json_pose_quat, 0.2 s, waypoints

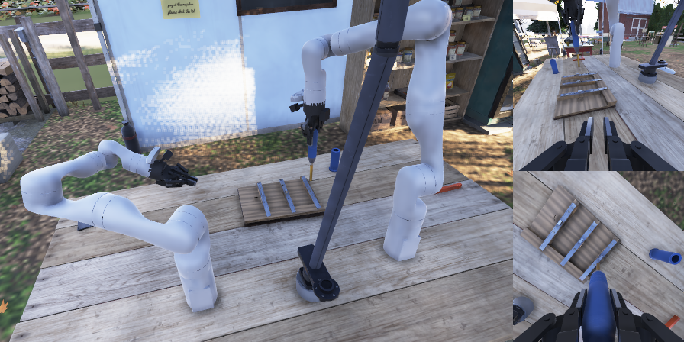R 408 -152 1041, 0 -1 -100, 59 -80 0, 32. L 449 313 921, -32 -88 -36, -94 34 0, 14. Camera -545 268 1596, 81 -17 -56, -24 -97 -5
{"right": {"position": [0.408, -0.152, 1.041], "rotation": [0.004, 0.950, 0.313, -0.003], "gripper": 0.032}, "left": {"position": [0.449, 0.313, 0.921], "rotation": [0.465, 0.473, -0.674, 0.326], "gripper": 0.014}}

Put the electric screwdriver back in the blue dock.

{"right": {"position": [0.413, -0.158, 1.046], "gripper": 0.022}}
